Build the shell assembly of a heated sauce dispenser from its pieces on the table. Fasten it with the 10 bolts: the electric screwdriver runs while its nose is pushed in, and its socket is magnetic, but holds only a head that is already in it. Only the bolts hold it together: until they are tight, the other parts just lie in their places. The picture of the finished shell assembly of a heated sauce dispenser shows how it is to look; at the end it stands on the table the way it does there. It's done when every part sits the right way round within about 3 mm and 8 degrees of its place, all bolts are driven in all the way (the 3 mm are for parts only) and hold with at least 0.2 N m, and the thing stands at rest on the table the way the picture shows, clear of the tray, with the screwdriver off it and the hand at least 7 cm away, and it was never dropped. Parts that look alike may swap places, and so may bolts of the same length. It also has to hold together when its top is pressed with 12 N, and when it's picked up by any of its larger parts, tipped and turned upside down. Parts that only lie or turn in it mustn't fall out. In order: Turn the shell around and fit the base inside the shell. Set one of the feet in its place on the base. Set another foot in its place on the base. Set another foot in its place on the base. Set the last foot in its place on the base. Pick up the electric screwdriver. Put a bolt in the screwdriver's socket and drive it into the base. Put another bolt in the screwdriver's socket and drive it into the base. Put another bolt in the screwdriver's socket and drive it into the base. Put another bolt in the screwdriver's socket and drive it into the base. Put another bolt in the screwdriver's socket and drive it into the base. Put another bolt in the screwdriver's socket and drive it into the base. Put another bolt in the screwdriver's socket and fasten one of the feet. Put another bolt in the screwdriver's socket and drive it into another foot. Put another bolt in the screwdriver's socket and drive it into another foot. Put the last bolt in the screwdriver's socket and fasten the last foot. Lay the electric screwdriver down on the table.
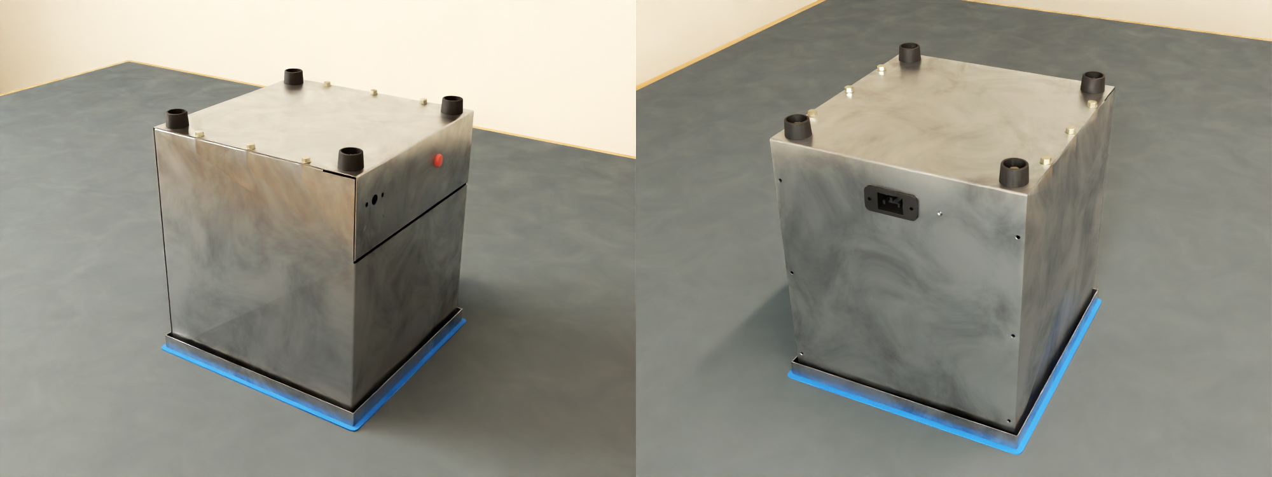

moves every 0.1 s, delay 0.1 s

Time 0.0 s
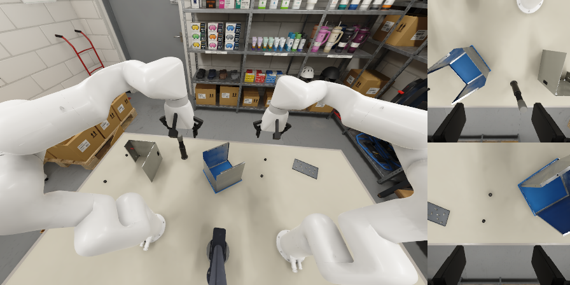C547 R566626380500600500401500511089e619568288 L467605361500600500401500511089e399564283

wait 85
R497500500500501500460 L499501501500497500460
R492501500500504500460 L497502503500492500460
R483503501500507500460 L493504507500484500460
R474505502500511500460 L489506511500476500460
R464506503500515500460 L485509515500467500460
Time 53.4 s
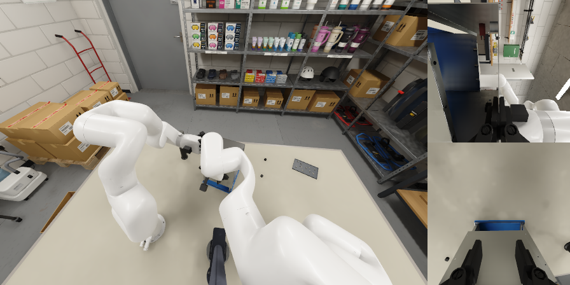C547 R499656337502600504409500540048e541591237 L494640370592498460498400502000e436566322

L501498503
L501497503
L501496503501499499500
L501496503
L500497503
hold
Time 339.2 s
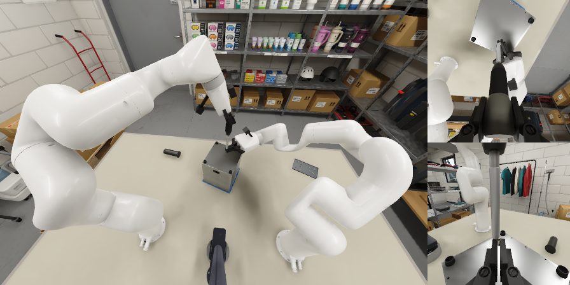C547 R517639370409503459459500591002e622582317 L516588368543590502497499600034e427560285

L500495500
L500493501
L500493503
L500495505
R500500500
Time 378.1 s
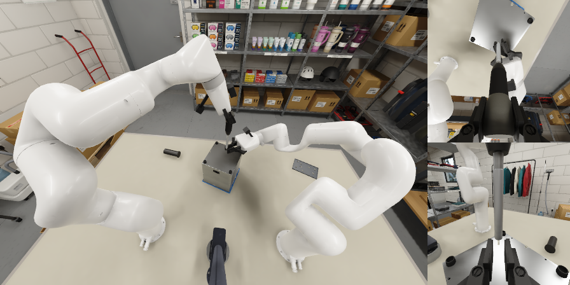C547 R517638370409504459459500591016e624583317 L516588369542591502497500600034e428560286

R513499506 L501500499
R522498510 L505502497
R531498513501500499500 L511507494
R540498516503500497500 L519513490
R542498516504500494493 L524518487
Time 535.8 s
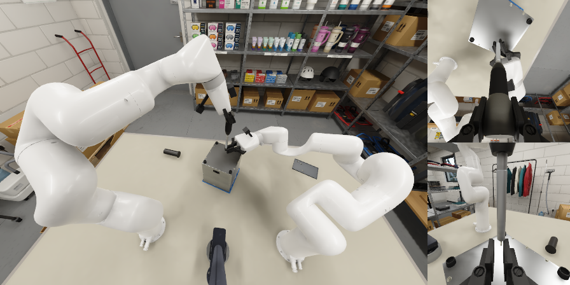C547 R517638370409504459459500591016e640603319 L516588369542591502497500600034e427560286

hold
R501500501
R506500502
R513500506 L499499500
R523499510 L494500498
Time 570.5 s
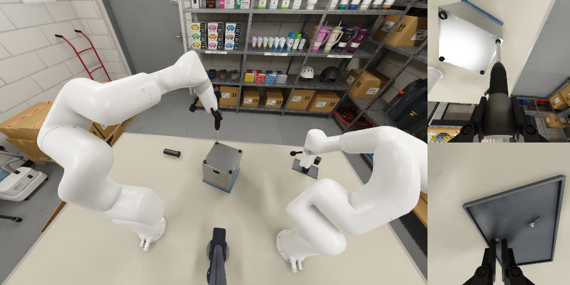C547 R645696375517597480575500566008e620573304 L504604394542591502497500600034e429560299

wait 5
L499500500
L500501500
L500502501
L500502500
L500502500
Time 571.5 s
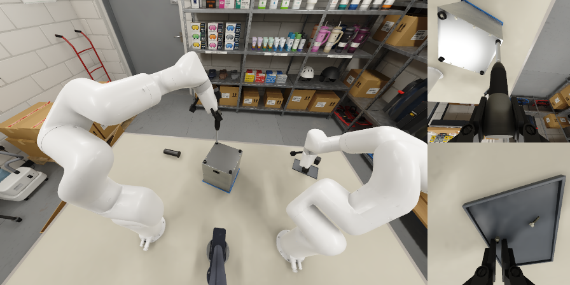C547 R645696375517597480575500566008e620573304 L504605395542591502497500600034e429560299

hold
hold
hold
hold
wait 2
R500502499500500500495
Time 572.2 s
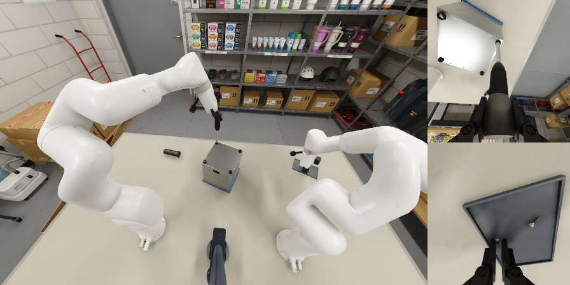C547 R645696375517597480575500566008e620573304 L505605395542591502497500600034e429560299

L500501499
hold
R499499499
hold
R500501500
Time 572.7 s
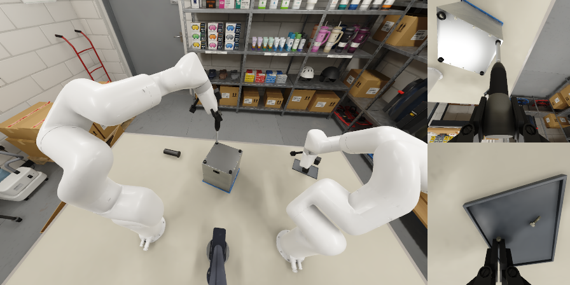C547 R645696375517597480575500566002e620573304 L504605394542591502497499600034e429560299

hold
hold
R500501500500500500506
R500499500
R500496500
R500491500
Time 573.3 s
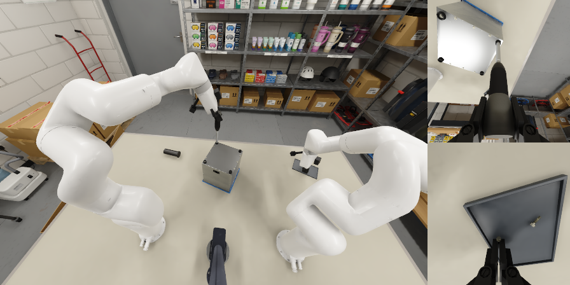C547 R645696375517597480575500566002e620573304 L504605394542591502497499600034e429560299

R500488500
R500487500
R500487500e497496494
R500490501
R501494500
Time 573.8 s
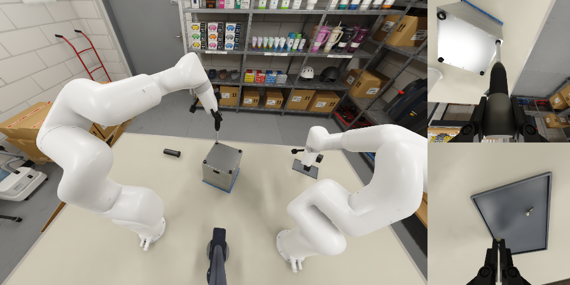C547 R645690375517597481575500566002e618571302 L504605394542591502497499600034e429560299

hold
hold
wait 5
L501500500
hold
L502500500
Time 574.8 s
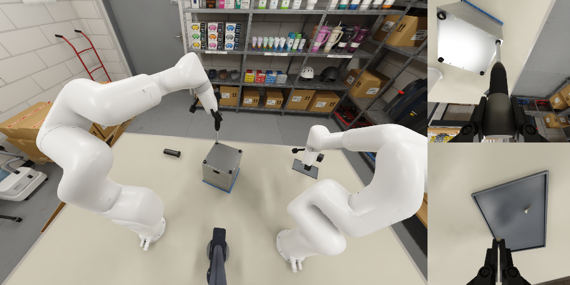C547 R645689375517597480575500566002e618570301 L504605394542591502497500600034e429560299

L501500500
L500500501
L499500501
L498500500
L498500499
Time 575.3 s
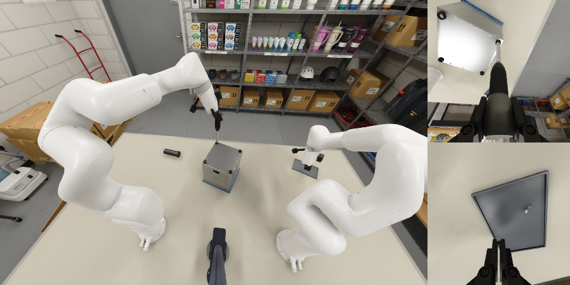C547 R645689375517597480575500566002e618570301 L505605394542591501497500600034e429560300

L499500498
L501500498
L502500499
L503500500
L502500502
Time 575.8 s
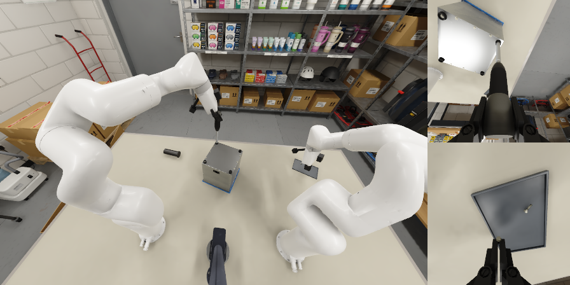C547 R645689375517597480575500566002e618570301 L505605394542591502497500600034e429560299

hold
L499501500
hold
hold
hold
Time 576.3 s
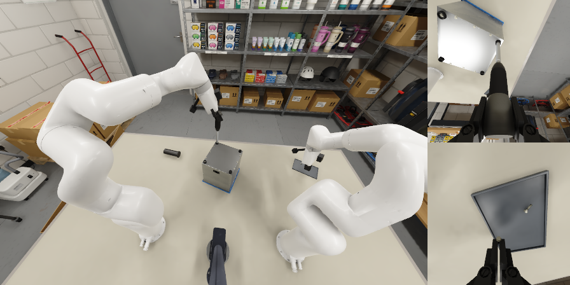C547 R645689375517597480575500566002e618570301 L505605394542591502497500600034e429560299

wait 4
L500499499
L501496499
hold
L501497500
L500500500
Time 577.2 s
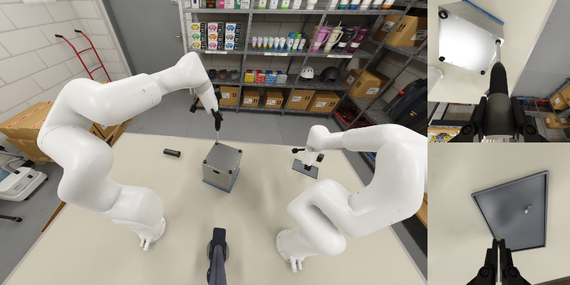C547 R645689375517597480575500566002e618570301 L505605394542591501497500600034e429560299

L499502500
hold
hold
hold
L500500500
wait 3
L499500501
L499500502
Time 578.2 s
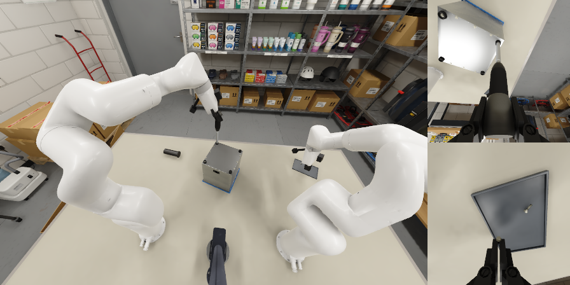C547 R645689375517597480575500566002e618570301 L505605394542591502497500600034e429560299

L498500503
hold
L499499500
L499499498
L500499498
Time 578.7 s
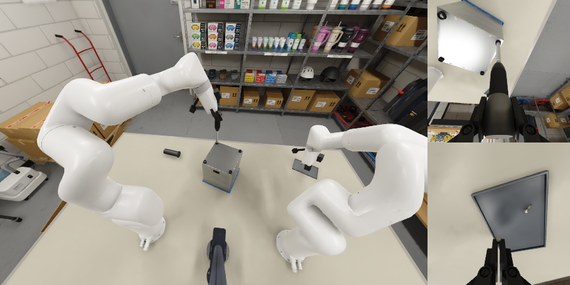C547 R645689375517597480575500566002e618570301 L504605395543590501497500600034e429560299

L502499499
hold
L502499501
L501499502
L499499502
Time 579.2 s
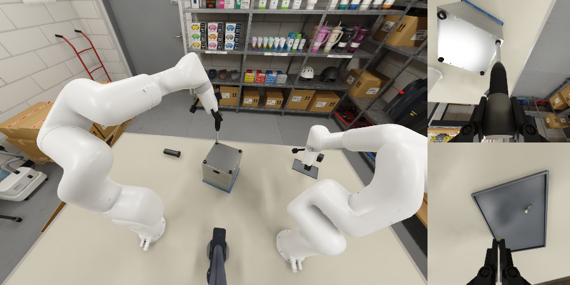C547 R645689375517597480575500566002e618570301 L505605394542591502497500600034e429560299

L498499501
L497500499
hold
L500500499
hold
